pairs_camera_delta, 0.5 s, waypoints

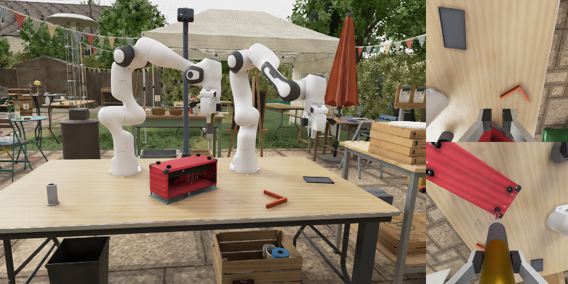R -12 -107 1415, -4 98 20, 28 -18 94, 34. L 475 -33 1413, -3 98 19, 5 19 -98, 14. Camera 1281, 2 -98 -19

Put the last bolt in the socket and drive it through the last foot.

R: position x=-1 y=+10 z=+3 rotation rx=+0.1 ry=-0.1 rz=+0.0 grip=-10
